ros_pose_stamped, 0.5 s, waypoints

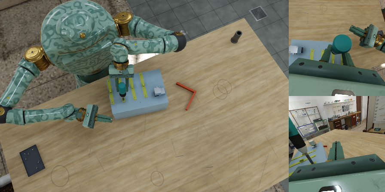R 551 -35 227, 58 82 -3, 82 -58 -1, 2. L 456 81 299, 54 -27 -80, -38 -92 5, 33. Base. Camera 864 8 1384, -29 13 -95, 43 90 0
right_pose: {position: {x: 0.5510, y: -0.0349, z: 0.2269}, orientation: {x: -0.639, y: -0.329, z: -0.616, w: 0.323}}
right_gripper: {position: 0.0018}
left_pose: {position: {x: 0.4560, y: 0.0808, z: 0.2990}, orientation: {x: 0.932, y: -0.177, z: 0.304, w: 0.086}}
left_gripper: {position: 0.0332}
base: {forward: 0.0000, left: 0.0000, turn_left: 0.000}

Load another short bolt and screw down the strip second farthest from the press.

right_pose: {position: {x: 0.5509, y: -0.0348, z: 0.2270}, orientation: {x: -0.639, y: -0.329, z: -0.616, w: 0.322}}
right_gripper: {position: 0.0000}
left_pose: {position: {x: 0.4584, y: 0.0786, z: 0.2991}, orientation: {x: 0.933, y: -0.177, z: 0.300, w: 0.089}}
left_gripper: {position: 0.0012}
